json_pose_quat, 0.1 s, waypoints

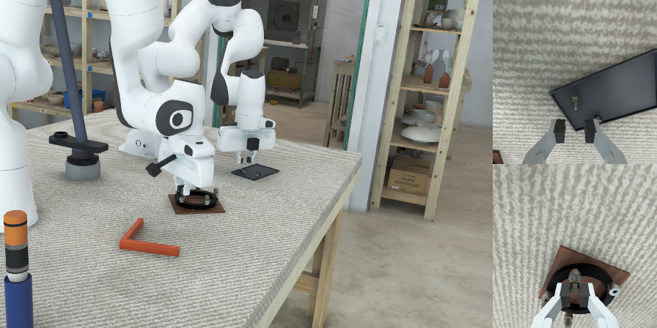R 372 -71 59, 0 0 -100, -89 46 0, 10. L 400 309 52, 0 0 -100, 64 77 0, 22. Camera 952 -1217 528, -32 90 -29, 93 36 9
{"right": {"position": [0.372, -0.071, 0.059], "rotation": [0.002, 0.522, -0.853, -0.001], "gripper": 0.010}, "left": {"position": [0.400, 0.309, 0.052], "rotation": [0.000, -0.339, -0.941, 0.001], "gripper": 0.022}}

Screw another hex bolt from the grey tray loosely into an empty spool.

{"right": {"position": [0.372, -0.071, 0.054], "rotation": [0.002, 0.520, -0.854, -0.001], "gripper": 0.005}, "left": {"position": [0.400, 0.310, 0.052], "rotation": [0.001, -0.338, -0.941, 0.002]}}
